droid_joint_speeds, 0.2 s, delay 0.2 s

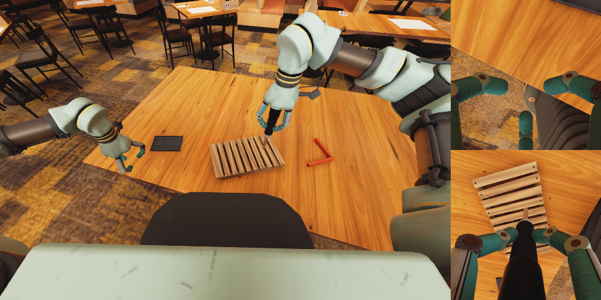R joints 94 34 -81 106 -127 125 59, 470 -148 241, -1 -1 -100, -87 50 0, 22, tips 0 -19 146, 14 8 146, -19 11 146. L joints 82 71 -94 115 -127 96 -29, 404 380 89, 0 0 -100, 70 -71 0, 46, tips 0 31 132, 27 -16 132, -27 -16 132. Torso joints 337. Base. Camera 99 2 602, 58 1 -81, 2 -100 0

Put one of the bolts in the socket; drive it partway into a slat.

[0.00, 0.00, 0.00, 0.00, 0.00, 0.00, 0.00, 0.95, 0.000, 0.000, 0.000, 0.000, 0.000, 0.000, 0.005, -0.004, -0.004, -0.02, -0.08, 0.02, -0.05, 0.00, 0.00, 0.13, 0.71, 0.000, -0.020, 0.001, -0.023, 0.016, 0.000, 0.025, 0.016, 0.000, 0.000, 0.000, 0.000, 0.00]
